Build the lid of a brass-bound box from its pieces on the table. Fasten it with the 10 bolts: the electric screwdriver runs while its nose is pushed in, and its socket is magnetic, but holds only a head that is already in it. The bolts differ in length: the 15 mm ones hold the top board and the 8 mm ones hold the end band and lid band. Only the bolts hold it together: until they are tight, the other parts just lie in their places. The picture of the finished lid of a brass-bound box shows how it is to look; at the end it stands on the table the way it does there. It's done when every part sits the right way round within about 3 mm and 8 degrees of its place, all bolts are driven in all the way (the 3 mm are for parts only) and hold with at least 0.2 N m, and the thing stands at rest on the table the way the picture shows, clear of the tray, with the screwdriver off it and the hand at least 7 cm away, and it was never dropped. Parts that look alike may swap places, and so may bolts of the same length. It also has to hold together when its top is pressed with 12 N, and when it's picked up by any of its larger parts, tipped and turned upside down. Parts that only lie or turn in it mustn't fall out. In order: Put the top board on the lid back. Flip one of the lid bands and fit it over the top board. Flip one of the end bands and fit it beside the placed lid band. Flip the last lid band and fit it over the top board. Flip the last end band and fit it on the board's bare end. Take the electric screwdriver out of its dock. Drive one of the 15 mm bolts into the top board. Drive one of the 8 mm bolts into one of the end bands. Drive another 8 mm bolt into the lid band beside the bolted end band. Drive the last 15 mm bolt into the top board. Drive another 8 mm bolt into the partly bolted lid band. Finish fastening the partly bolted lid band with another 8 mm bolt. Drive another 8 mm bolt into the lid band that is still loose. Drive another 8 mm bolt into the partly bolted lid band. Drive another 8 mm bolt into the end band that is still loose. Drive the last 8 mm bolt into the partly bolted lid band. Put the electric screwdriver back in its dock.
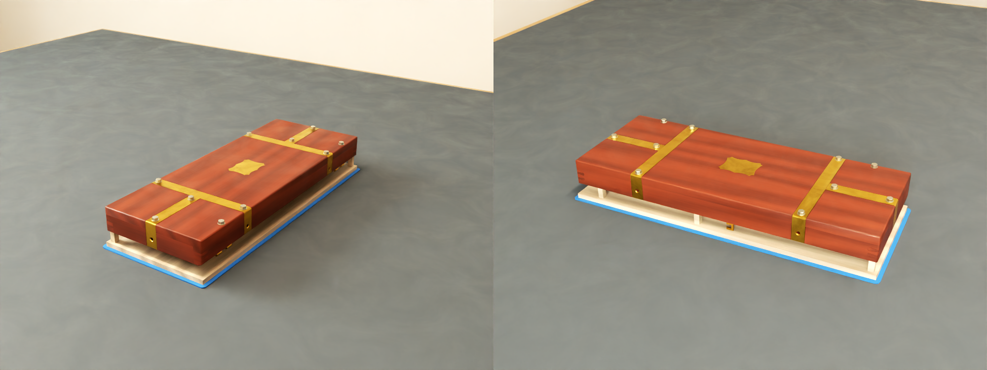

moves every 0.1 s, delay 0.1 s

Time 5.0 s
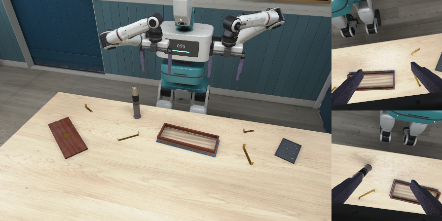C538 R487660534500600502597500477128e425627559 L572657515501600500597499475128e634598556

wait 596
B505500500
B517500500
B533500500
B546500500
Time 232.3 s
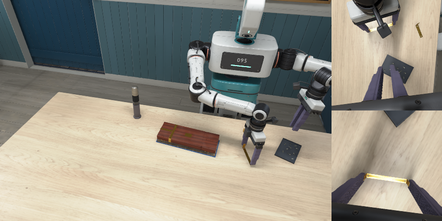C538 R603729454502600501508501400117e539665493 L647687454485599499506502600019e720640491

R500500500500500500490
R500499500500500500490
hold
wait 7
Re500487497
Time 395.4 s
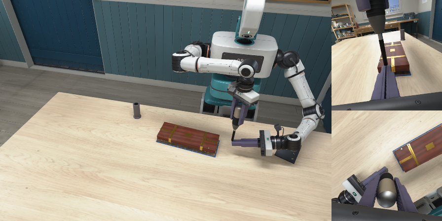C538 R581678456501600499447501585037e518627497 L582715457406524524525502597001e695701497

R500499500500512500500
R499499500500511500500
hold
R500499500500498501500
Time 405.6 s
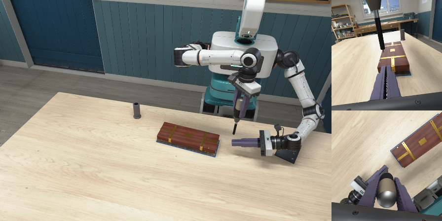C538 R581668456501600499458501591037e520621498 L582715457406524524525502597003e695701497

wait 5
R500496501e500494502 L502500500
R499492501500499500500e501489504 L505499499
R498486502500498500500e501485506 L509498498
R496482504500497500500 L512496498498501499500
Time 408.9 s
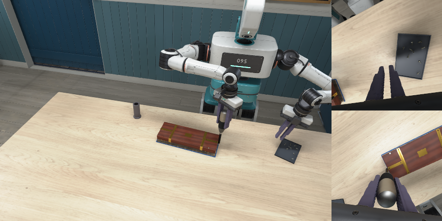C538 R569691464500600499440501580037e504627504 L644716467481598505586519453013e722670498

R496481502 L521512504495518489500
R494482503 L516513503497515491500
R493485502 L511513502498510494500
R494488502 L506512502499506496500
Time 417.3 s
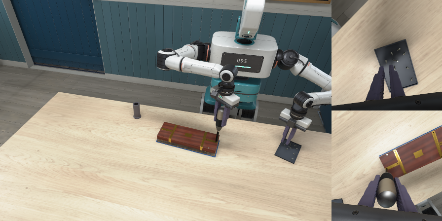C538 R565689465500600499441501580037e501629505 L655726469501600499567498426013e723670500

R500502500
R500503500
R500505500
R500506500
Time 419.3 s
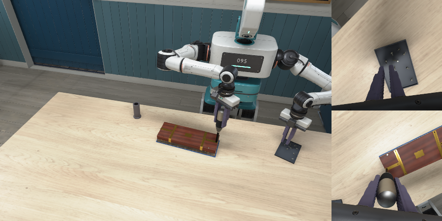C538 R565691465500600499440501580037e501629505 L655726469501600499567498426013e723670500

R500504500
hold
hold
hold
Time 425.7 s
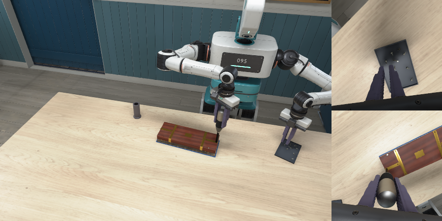C538 R565691465500600499440501580037e501630505 L655726469501600499567498426013e723670500

hold
hold
hold
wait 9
R500502500 L500502500
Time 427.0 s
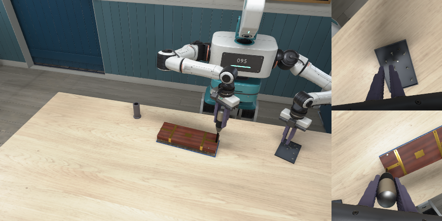C538 R565691465500600499440501580037e501630505 L655726469501600499567498426013e723670500

R500501500 L501504500500500500496
R500497500 L502508500
R500491501 L502512500
R500485501 L501513500501501500500
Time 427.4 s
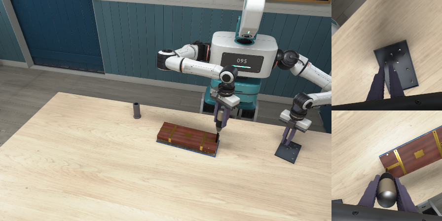C538 R565691465500600499440501580037e501629505 L656728469501600499567498426008e723670501

R500478500 L501511501
R501478500 L500508501
R501478500 L500506500
R500482500 L500504500
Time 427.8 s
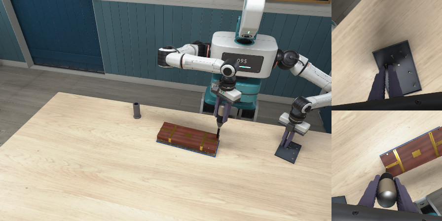C538 R566682465500600499440501580037e502626506 L656732470501600500567499426008e723671501

R500488500 L500502500500500500492
R500493500 L500501500
hold
hold
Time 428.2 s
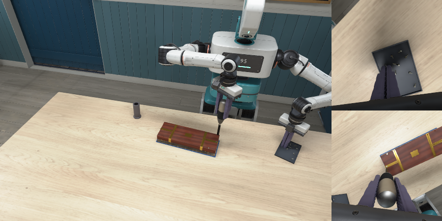C538 R565678465500600499440501580037e502623506 L656733469501600500567499426001e723671502

R500499500
hold
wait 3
Re500509497
hold
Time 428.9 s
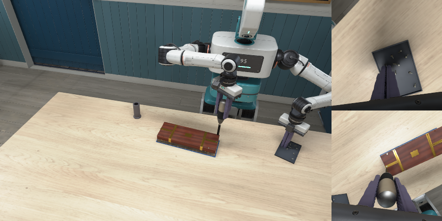C538 R565678465500600499440501580037e502623506 L656733469501600500567499426001e723671502

hold
hold
hold
hold
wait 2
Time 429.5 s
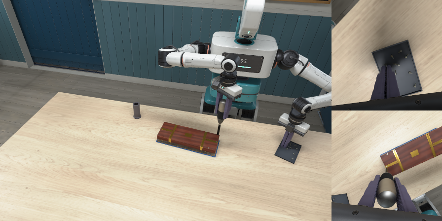C538 R565678465500600499440501580037e502626505 L656733469501600500567499426001e723672502

hold
hold
hold
hold
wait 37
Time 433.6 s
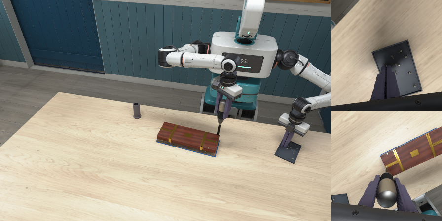C538 R565678465500600499440501580037e502626505 L656733469501600500567499426001e723672502

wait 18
R502498501 L500500500
R504496503 L500498500
R511494508 L499494501500499500500
R518494513500501500500 L497490501501498501500
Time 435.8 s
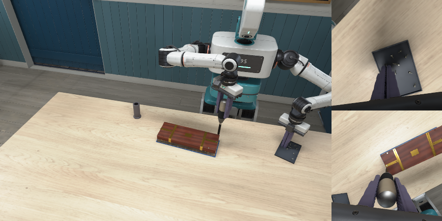C538 R567677466500600499441501580037e503625505 L656732469501600500567499426001e723672501

R525496517 L493487501504496502500
R532498522500501500500 L488485502507494502500
R532502523500502500500 L482485504509491503500
R527505520 L477487505512488504500
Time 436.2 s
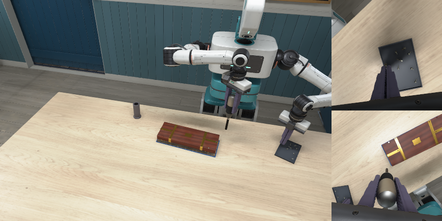C538 R579676475500600499442501581037e508623503 L652727470498600507572506431001e721672498

R520505515 L472489506515485504500e482504481
R512504509 L469490506517484504500e482499480
R506502505 L468491507517485504500
L468493507517485503500e482502484
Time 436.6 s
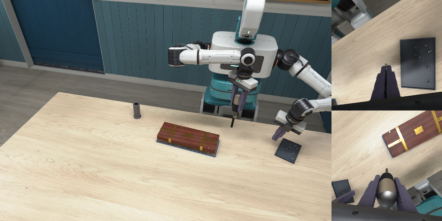C538 R586679480500600499443501582037e513622500 L639722473489595528585524453001e713674490

L468495507518485501500
R500499500 L467496506518485501500
L467498506518486500500
L468499506519487499500e477509490
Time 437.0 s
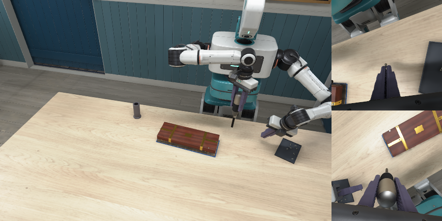C538 R586679481500600499443501582037e514622500 L625720475478584549592535481001e703677483

L468499506519487499500
L469500506519487498500
L469502506520488497500
L469503505520489496500
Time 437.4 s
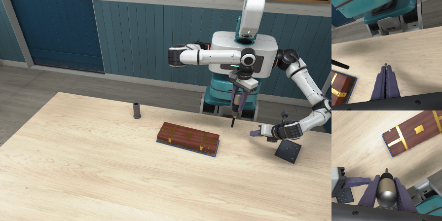C538 R586679481500600499443501582037e514622500 L611720478469568567594533509001e693681479

L469504505520490496500
L471506505520491496500
L472508505520492495500
L473508504520493494500
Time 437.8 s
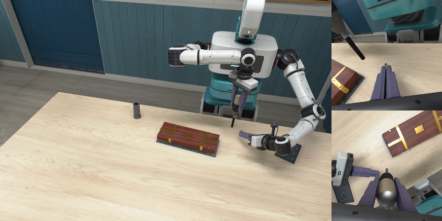C538 R586679481500600499443501582037e514622500 L598722480463546580593520531001e680687478

L476507503518494495500
L480506502515496496500
L486505502510497497500
L491503501506498498500
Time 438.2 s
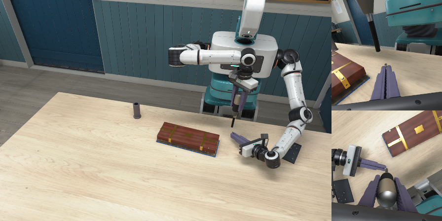C538 R586679481500600499443501582037e514622500 L588725481459527587591504541001e666691478

L495501500503499499500
L498500500
hold
hold
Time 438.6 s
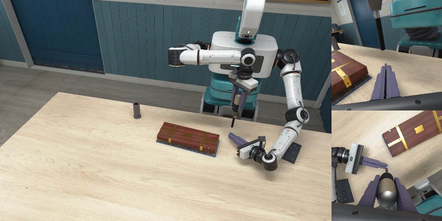C538 R586679481500600499443501582037e514622500 L587726481458524588590501543001e662692478

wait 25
L500498500
L500495500
L500491500
L500487500
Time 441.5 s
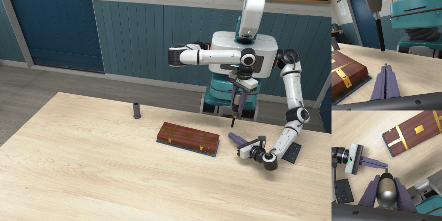C538 R586679481500600499443501582037e514622500 L587725481458524588590501543001e663692478

L500485499
L501485499
L500487500
L500490500
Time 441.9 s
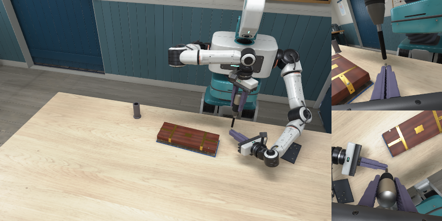C538 R586679481500600499443501582037e514622500 L587719481458524588590501543001e665690477

L500493500
L500495500
R500499500500497500500
R500499500500494500500 L500498500
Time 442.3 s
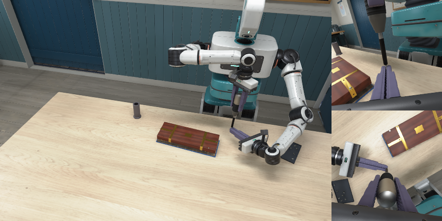C538 R586679481500600499443501582037e514622500 L587715481458524588590501543001e666690477

R500500500500491500500
R500500500500489500500
R500500500500488500500
R500500500499488500500
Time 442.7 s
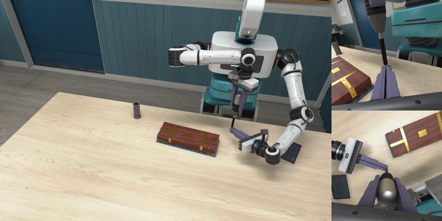C538 R586678481500600499433501574037e514623500 L587715481458525587590501543001e666689477

R500500501499489500500
R500499500500489500500
R500499500500489500500
R500499500500492500500
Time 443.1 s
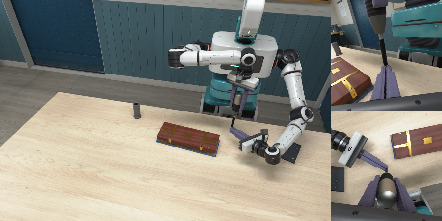C538 R587679481500600499421501561037e514624500 L587715481458524588590501543001e666689477

R500499500500499500500
R500499500500507500500
R500499500500511500500
R500499500500511500500
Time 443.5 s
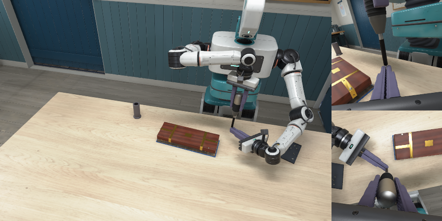C538 R587679481500600499419501559037e514624500 L587715481458524588590501543001e666689477

R500499500500510500500
R500499500500508500500
R500499500500502500500
R500499500500496500500
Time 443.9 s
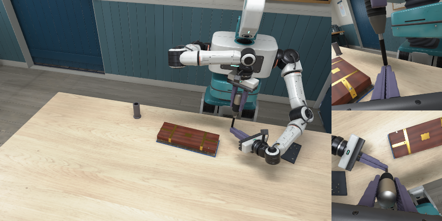C538 R586679481500600499429501570037e514623500 L587715481458524588590501543001e666689477

R500499500500496500500
R500499500500498500500
hold
hold
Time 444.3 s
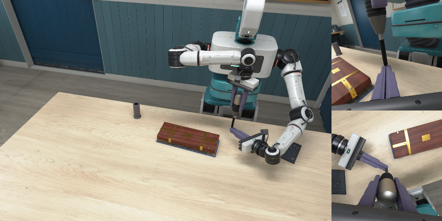C538 R586679481500600499426501567037e514624500 L587715481458524588590501543001e666689477

Le498507505
hold
hold
hold
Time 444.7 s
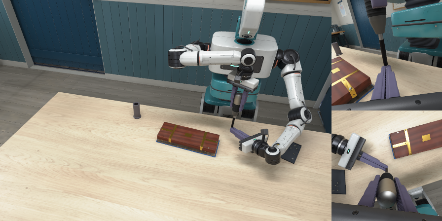C538 R586679481500600499426501567037e514624500 L587715481458524588590501543001e665691478

hold
L500500500500500500514
L500500500500500500506
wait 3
R500496500
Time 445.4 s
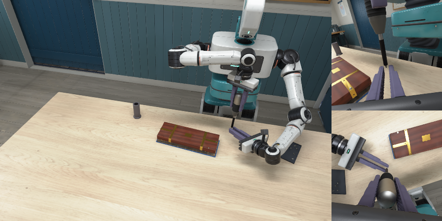C538 R586679481500600499426501567037e514624500 L587715481458524588590501543003e665691478

R500493500
R500489500
R501487500
R501486501
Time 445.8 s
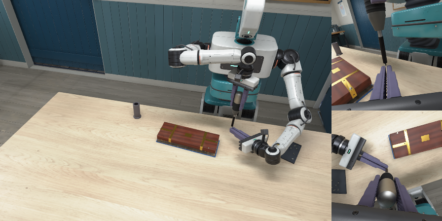C538 R586676481500600499426501567037e514623500 L587715481458524588590501543003e665691478

R500486500
R499486500
R500487500
R500489500
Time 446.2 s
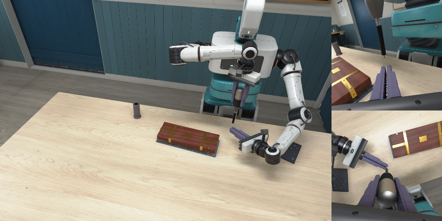C538 R586671481500600499426501567037e515620501 L587715481458524588590501543003e665691478

R500493500
R500496500
hold
hold
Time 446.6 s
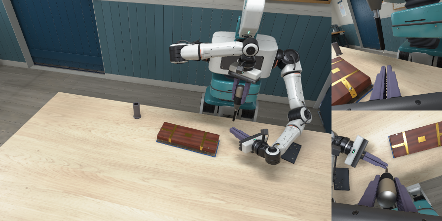C538 R586668481500600499426501567037e515618501 L587715481458524588590501543003e665691478

hold
hold
hold
hold
hold
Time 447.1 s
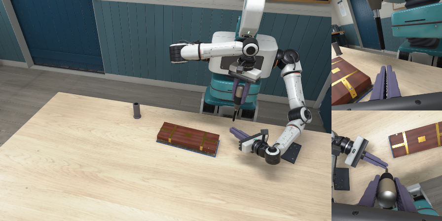C538 R586668481500600499426501567037e515618501 L587715481458524588590501543003e665691478

hold
hold
hold
hold
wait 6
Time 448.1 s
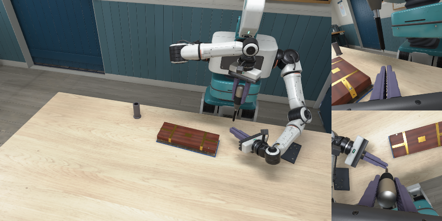C538 R586668481500600499426501567037e515618501 L587715481458524588590501543003e665691478

hold
hold
hold
hold
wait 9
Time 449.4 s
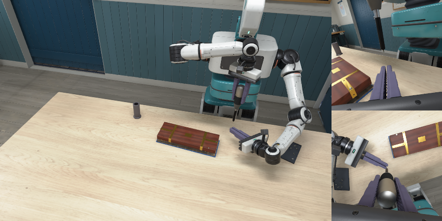C538 R586668481500600499426501567037e515618501 L587715481458524588590501543003e665691478

hold
hold
hold
hold
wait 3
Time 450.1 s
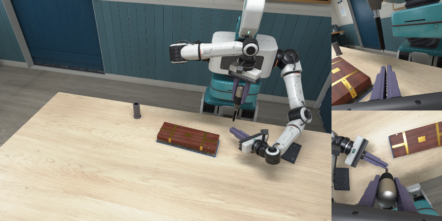C538 R586668481500600499426501567037e515618501 L587715481458524588590501543003e665691478

hold
hold
hold
hold
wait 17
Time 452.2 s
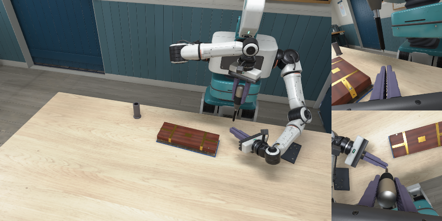C538 R586668481500600499426501567037e515618501 L587715481458524588590501543003e665691478

hold
hold
hold
hold
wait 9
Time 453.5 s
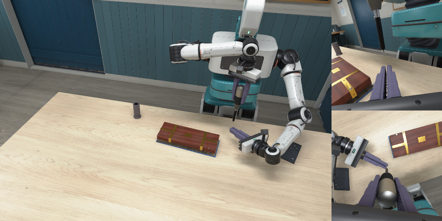C538 R586668481500600499426501567037e515618501 L587715481458524588590501543003e665691478

hold
hold
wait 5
R498498500 L501500499
R495497499500501500500 L502499496
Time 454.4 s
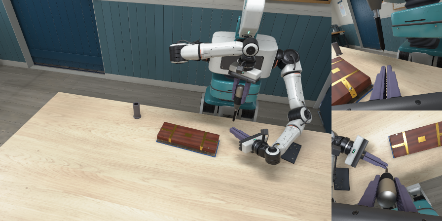C538 R586668481500600499426501567037e515618501 L587715481458524588590501543003e665691478

R487496496500502500500e489494508 L504498493500500499500
R477497493500503500500e481491513 L507497491500499498500e503490494
R465500489500505500500 L510496490501498494500
R457506486500507500500 L513495489502497489504
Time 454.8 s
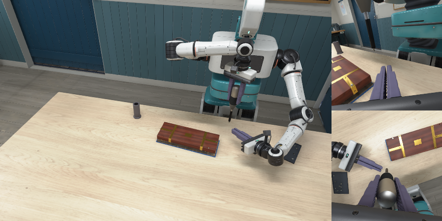C538 R579667478500600499429501570037e511616504 L589714477458525587590499544003e666689477

R454514485500508500500 L516494492502495483500
R455520486500507500500 L518494495503494479505
R463521488500506500500 L520494497503492476500
R472520490500505501500 L520494498504491475500
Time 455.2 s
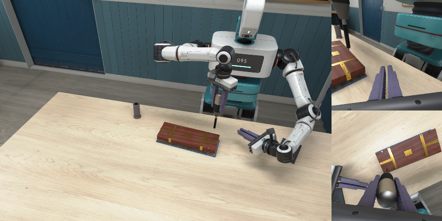C538 R559674472501600499437502577037e497622511 L596711474459533585582473550006e672685475

R484514494499503501500 L521494498504491475500
R492508498499502500500 L521493498503490475500
R496502500500501500500 L521494499503489475500
R499500500 L522495499503488475503
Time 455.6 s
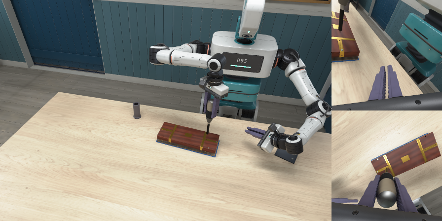C538 R553680470501600498440502580037e492627514 L605708474461545580557443559006e682679474

L522497498503487475500
L522498498503487476500
L522500499503486477500
L523501499502485477500
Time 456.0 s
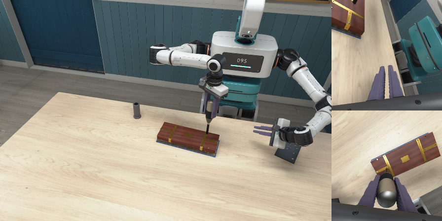C538 R553680469501600499440501580037e491627513 L614707473464555575520426564009e692673475

L523502498502484477500
L523502498502484478503
L523502498501484478500
L523501498501483479500
